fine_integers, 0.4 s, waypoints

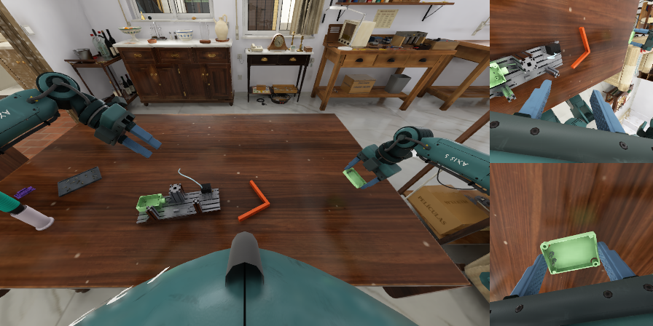R 508 -420 97, 15 19 -97, -88 -41 -22, 75. L 464 265 270, -6 -67 -74, -21 -72 66, 60. Base. Head 0 45. Camera 111 0 568, 71 0 -71, 0 -100 0
50789,-42037,9688,-24485,15407,-388,7531,46426,26461,27008,23883,-2792,316,5990,0,0,0,-7,7867

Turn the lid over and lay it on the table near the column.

50795,-33037,13688,-23988,11400,-312,6535,45924,23962,28008,21196,1130,-2325,5990,-19,0,0,-5,7865
